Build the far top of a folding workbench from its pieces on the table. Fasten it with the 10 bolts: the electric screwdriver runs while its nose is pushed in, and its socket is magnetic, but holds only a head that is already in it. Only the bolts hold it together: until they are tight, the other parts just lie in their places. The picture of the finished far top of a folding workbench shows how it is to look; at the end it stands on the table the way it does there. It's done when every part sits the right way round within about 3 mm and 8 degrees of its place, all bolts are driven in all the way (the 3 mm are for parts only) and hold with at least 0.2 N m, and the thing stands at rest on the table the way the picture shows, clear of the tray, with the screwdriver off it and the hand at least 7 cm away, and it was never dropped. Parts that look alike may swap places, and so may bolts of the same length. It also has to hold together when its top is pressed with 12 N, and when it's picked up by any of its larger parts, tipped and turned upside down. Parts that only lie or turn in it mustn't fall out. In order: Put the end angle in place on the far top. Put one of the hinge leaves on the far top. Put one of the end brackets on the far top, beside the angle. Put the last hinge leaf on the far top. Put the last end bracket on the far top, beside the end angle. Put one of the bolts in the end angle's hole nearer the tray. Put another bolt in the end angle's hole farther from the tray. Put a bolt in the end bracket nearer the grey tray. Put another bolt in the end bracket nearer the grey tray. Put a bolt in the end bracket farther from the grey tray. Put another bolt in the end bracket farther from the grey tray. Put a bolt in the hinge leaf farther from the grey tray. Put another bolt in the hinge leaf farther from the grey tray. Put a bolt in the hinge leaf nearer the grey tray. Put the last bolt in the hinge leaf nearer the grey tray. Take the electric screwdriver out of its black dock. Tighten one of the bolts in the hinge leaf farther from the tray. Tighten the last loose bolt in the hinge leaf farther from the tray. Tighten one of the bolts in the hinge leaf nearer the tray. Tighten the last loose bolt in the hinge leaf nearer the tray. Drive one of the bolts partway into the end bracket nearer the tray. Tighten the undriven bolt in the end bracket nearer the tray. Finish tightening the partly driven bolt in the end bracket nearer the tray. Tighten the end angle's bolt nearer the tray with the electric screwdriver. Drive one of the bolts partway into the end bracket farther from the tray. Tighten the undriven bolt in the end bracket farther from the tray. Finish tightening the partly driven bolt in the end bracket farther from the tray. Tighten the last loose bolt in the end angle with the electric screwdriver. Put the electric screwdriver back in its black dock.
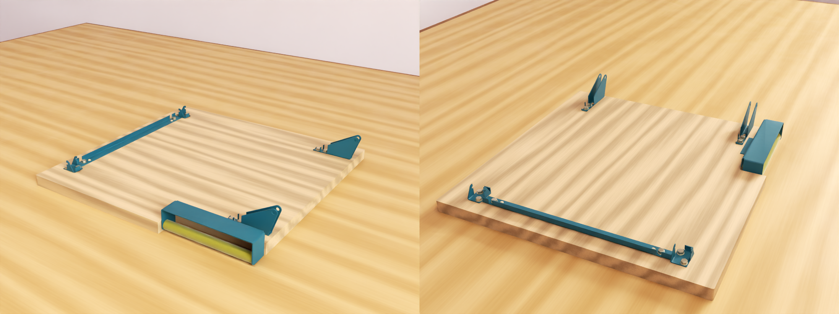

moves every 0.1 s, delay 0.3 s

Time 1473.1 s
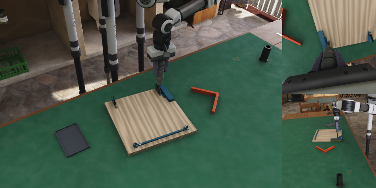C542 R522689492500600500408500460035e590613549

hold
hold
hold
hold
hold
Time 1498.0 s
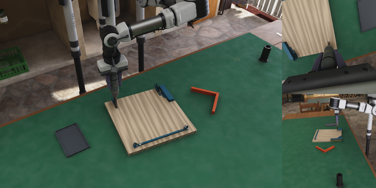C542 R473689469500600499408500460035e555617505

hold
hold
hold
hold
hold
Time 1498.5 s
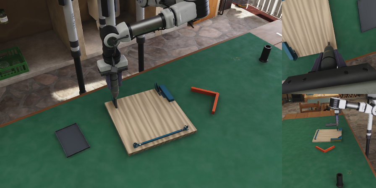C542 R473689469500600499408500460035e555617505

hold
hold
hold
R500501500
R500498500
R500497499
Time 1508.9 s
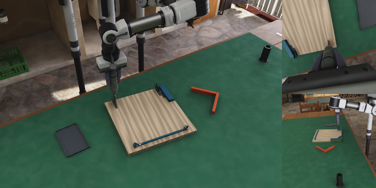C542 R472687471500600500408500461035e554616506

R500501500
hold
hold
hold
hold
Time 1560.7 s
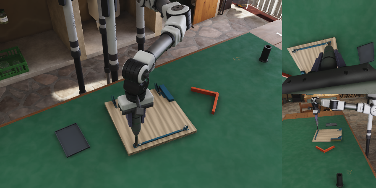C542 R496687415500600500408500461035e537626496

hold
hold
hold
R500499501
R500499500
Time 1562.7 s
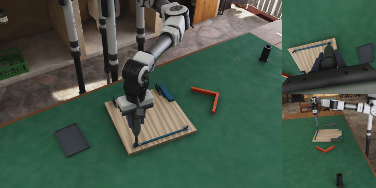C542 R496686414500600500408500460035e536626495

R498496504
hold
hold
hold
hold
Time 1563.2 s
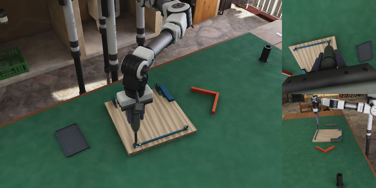C542 R496683416500600500408500460035e538624496

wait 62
R500500499
R500502496
R500504494
R500506492
R500506494
R501504496
R501502499
R500502500
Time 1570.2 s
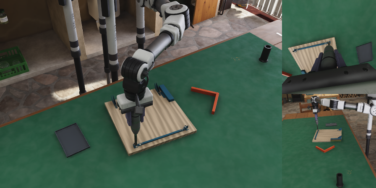C542 R496685414500600500408500461035e535626495

R500501501
R500500502
R501500503
R501500504
R501500503
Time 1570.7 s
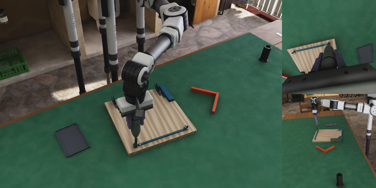C542 R496687413500600500408500461035e534627495

hold
R501499500
R501496501
R500493502
R499489503
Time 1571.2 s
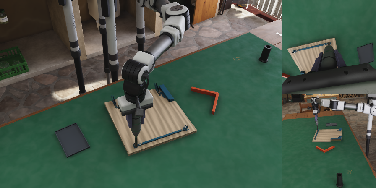C542 R496687414500600500408500461035e536626495

R499490504
R499493505
R499496504
hold
hold
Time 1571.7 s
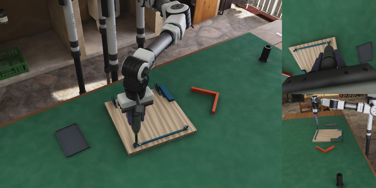C542 R496684415500600500408500461035e537625496

hold
hold
hold
hold
hold
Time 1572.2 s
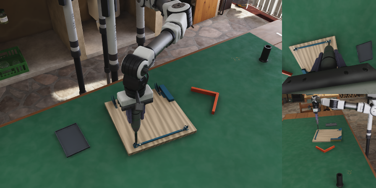C542 R496683416500600500408500461035e538624496

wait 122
R500500500
R500501499
R501503498
R501505497
R502505497
R501504498
R501502499
hold
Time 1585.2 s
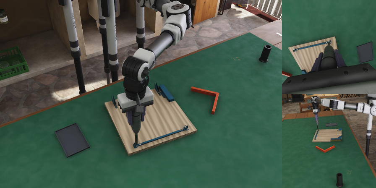C542 R496685415500600500408500461035e537625496

hold
hold
hold
hold
hold
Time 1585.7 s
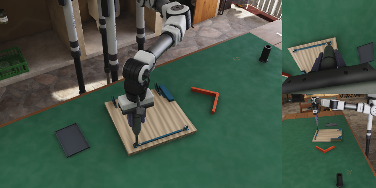C542 R497686415500600500408500460035e537626496

hold
hold
hold
hold
hold
hold
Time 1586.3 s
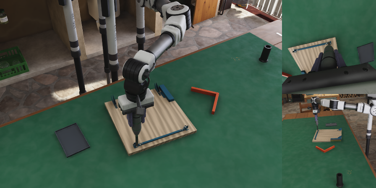C542 R497686415500600500408500461035e537626496

R499499500
hold
hold
hold
hold
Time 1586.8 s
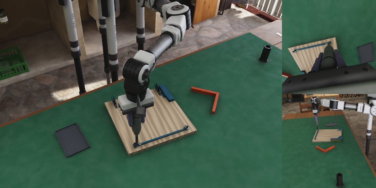C542 R497686415500600500408500460035e537626495

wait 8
R500499500
R500501500
R500502500
hold
hold
hold
hold
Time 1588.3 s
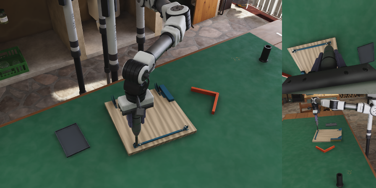C542 R496687415500600500408500460035e537626495

hold
hold
hold
hold
hold
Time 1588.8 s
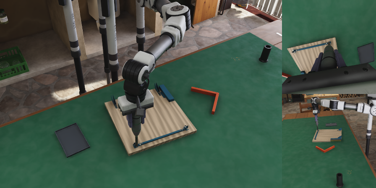C542 R496687415500600500408500461035e537626495

hold
hold
hold
R500500500
R500501500
R500502500
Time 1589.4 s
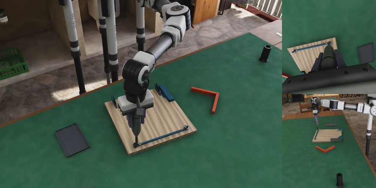C542 R496687415500600500408500461035e537626495

hold
hold
hold
hold
hold
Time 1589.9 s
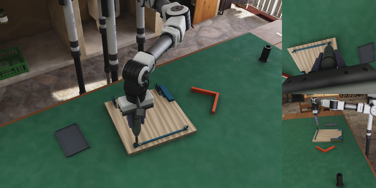C542 R496687415500600500408500460035e537626495

hold
hold
hold
hold
hold
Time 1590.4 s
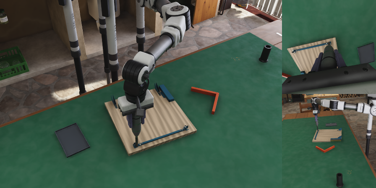C542 R496687415500600500408500461035e537626495

hold
hold
R500501500
R500503500
R500504500
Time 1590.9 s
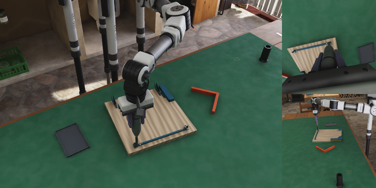C542 R496687415500600500408500461035e537626495

R500504501
R500504501
hold
hold
hold
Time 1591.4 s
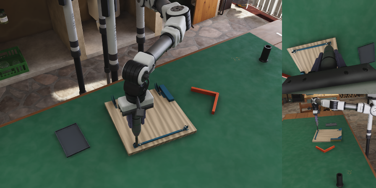C542 R496688415500600500408500461035e537627495

R500503500
hold
hold
hold
hold
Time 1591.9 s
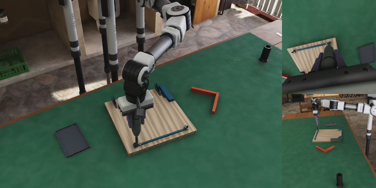C542 R496688415500600500408500461035e537627495

hold
hold
hold
hold
hold
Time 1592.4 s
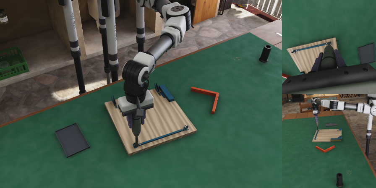C542 R496688415500600500408500461035e537627495

R500503500
R500504500
R500505500
R500506500
R500506500
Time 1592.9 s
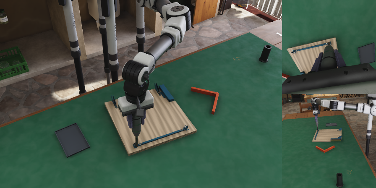C542 R496688415500600500408500461035e537627495

R500506500
R500506500
R500506500
hold
hold
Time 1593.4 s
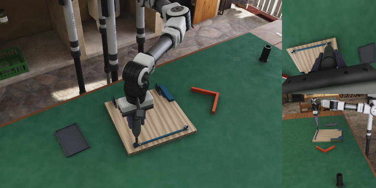C542 R496689415500600500408500461035e537627495

hold
hold
hold
hold
hold
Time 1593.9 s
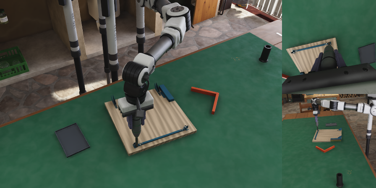C542 R496689415500600500408500461035e537627495

hold
hold
hold
hold
hold
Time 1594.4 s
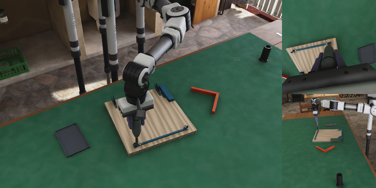C542 R496689415500600500408500460035e537627495

hold
hold
hold
hold
hold
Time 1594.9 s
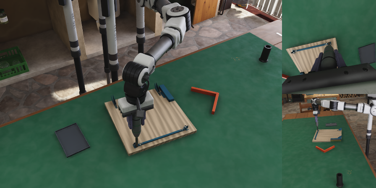C542 R496689415500600500408500460035e537627495

hold
hold
hold
hold
hold
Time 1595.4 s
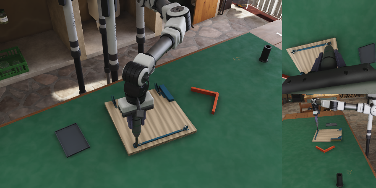C542 R496689415500600500408500460035e537627495

hold
hold
hold
hold
R500504500
R500500500
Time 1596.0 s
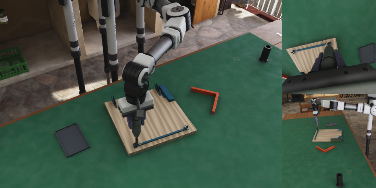C542 R496689415500600500408500460035e537627495

R500497500
R500497500
hold
R500498500
R500497500
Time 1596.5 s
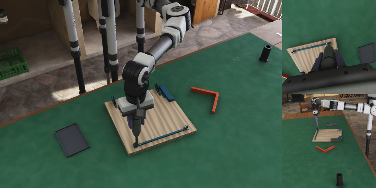C542 R496688415500600500408500460035e537627495

hold
hold
hold
hold
hold
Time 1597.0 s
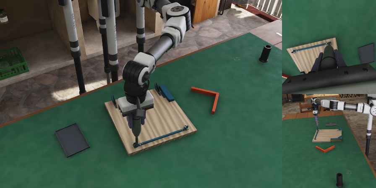C542 R496688415500600500408500460035e537627495

R500496500
hold
hold
hold
hold
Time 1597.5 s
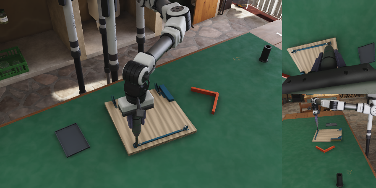C542 R496688415500600500408500460035e537627495

hold
hold
R499498501
R500495501
R500491500
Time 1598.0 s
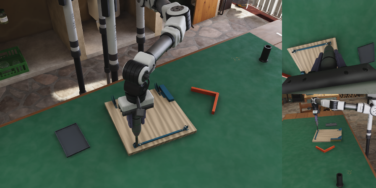C542 R497687415500600500408500460035e537626495

R500486500
R498486501
R496491504
R493498507
R492500508
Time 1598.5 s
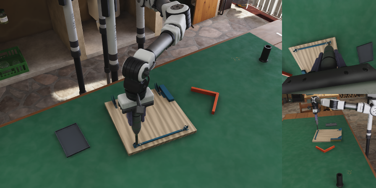C542 R496684415500600500408500460035e537625496

R492500507
hold
hold
R500499500
hold
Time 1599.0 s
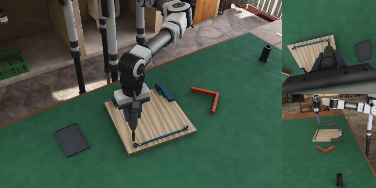C542 R493683418500600500408500461035e538624496

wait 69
R501500499
R501502498
R501504497
R501506497
R501506498
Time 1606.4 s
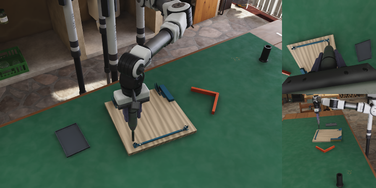C542 R493683418500600500408500460035e538624496

R501504499
R500501500
hold
hold
hold
